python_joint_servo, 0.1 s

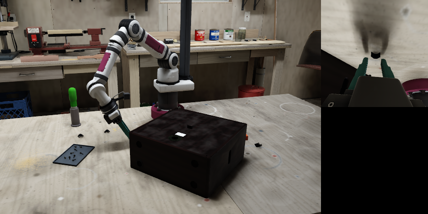R joints 54 51 93 -1 74 3, 260 -236 37, 0 50 -87, -100 1 0, 32. Camera 1333 -389 553, -91 24 -34, 26 97 0
arm.servo_j([0.943, 0.893, 1.615, -0.022, 1.288, 0.051])
arm.gripper.move(0.032)

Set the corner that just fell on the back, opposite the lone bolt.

arm.servo_j([0.940, 0.908, 1.622, -0.008, 1.261, 0.054])
